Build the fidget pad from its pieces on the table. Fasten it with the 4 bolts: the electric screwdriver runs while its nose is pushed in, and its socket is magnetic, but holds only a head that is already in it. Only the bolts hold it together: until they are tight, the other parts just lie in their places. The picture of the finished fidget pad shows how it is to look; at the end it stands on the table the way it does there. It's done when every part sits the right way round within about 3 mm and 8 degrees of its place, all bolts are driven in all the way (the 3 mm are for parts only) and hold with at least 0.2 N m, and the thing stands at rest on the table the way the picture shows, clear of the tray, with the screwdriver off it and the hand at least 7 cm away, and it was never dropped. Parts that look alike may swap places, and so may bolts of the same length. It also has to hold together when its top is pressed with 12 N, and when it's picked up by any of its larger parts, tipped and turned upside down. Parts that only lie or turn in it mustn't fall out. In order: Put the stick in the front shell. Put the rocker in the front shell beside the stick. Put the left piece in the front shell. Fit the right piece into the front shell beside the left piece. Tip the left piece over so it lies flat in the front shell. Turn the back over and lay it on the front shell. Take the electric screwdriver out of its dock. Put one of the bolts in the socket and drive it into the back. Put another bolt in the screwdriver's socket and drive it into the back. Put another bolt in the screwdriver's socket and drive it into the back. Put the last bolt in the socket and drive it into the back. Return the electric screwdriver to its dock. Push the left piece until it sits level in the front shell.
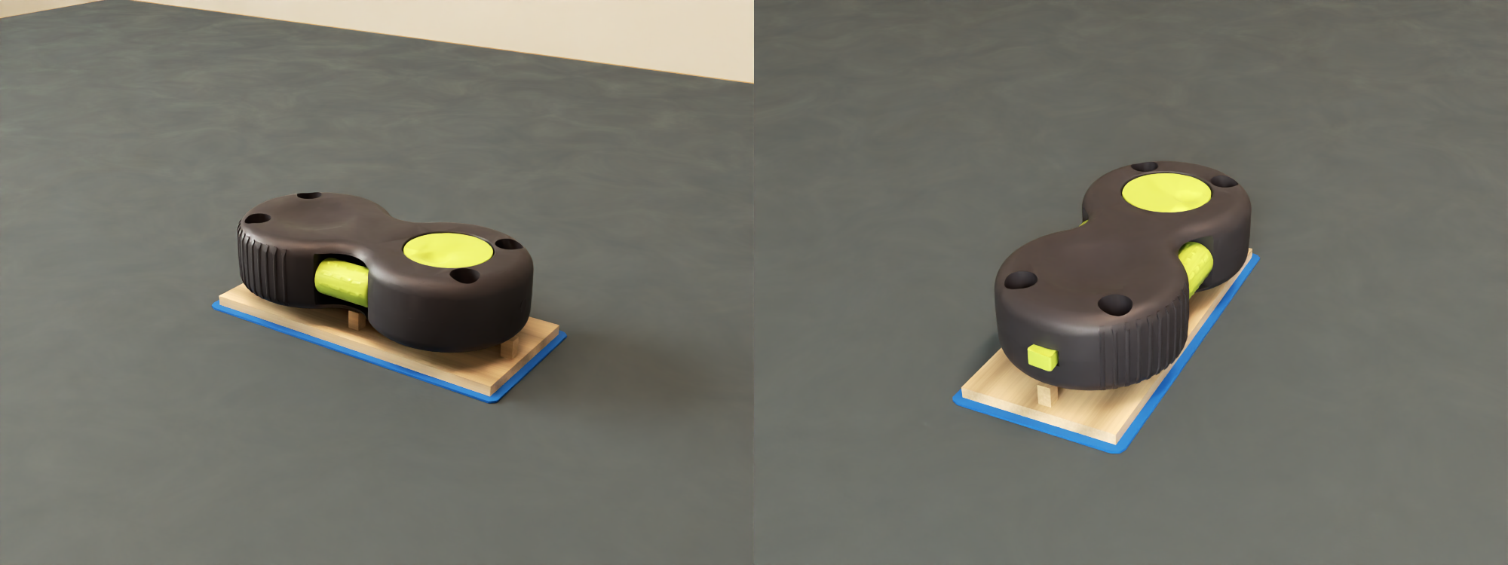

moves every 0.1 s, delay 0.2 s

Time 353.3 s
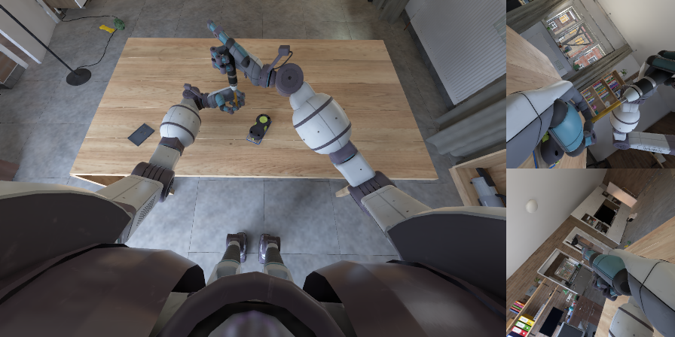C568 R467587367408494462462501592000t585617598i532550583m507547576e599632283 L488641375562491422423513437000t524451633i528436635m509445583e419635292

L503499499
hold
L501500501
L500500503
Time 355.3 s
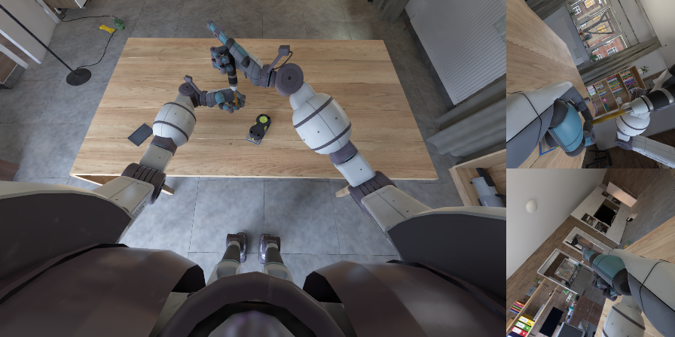C568 R467587367408494462462501592000t585617598i532550583m507547575e599632283 L488641375564491424423487437000t523451633i528436635m509445583e412633290

L500498499m500501502
Lm500501503
L500498500
L500498500m500500502
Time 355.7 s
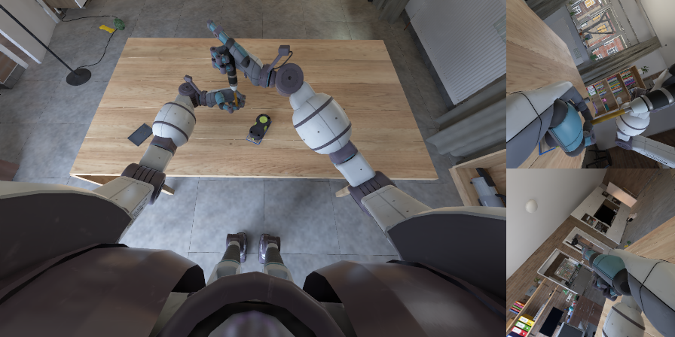C568 R467587367408494462462501592000t585617598i532550583m507547575e599632283 L488641374564491424423487437000t523451633i528436635m509446584e412633289

hold
L500498500t502497499
L500497500
hold
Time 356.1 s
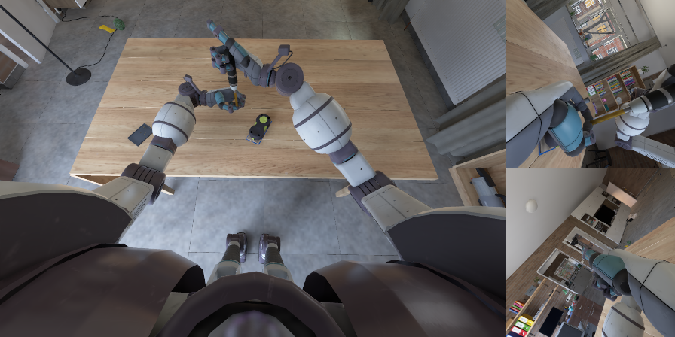C568 R467587367408495462462501592000t585617598i532550583m507547576e599632284 L488640374564491424423487437000t522451633i528436635m509446586e412633289

hold
hold
L500498500
hold
hold
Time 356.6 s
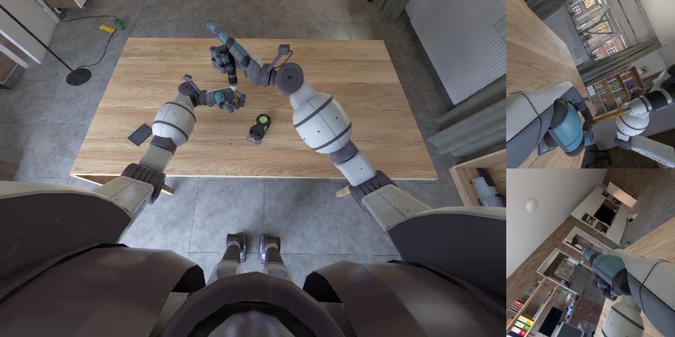C568 R467587367408495462462501592000t585617598i532550583m507547576e599632284 L488640374564490424423487437000t522450633i528436635m509446586e412633289

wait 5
L499498500t503497499
hold
L500498500
Ri500501496
L500498500
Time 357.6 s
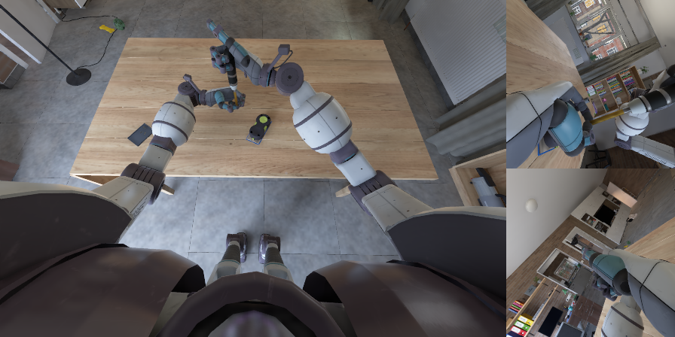C568 R467587367408495462462500592000t585617598i532550583m507547576e599632284 L488640375564490424423487437000t522450633i528435635m509446586e412633289

hold
hold
L500498499
hold
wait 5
